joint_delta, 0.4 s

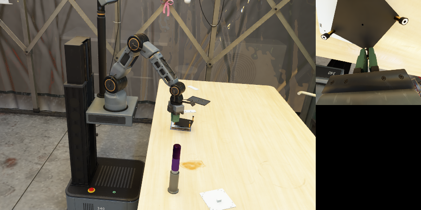R joints 25 24 112 -1 44 -55, 438 -181 837, 0 0 -100, 49 -87 0, 7. Torso joints 405. Base. Camera 392 -1709 1613, -3 91 -41, 100 6 5

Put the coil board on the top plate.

R462493545496460426493
